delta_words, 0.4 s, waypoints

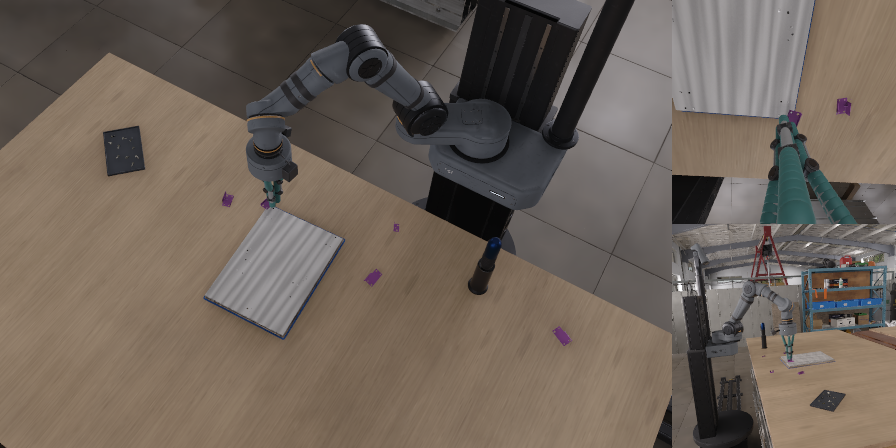R -129 1413 966, -1 100 -1, -93 -1 -37, 5. Base. Camera 1475, 1 84 54, 100 -2 0

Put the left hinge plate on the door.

R right 10 down 16 near 14 ccw 9 close 3
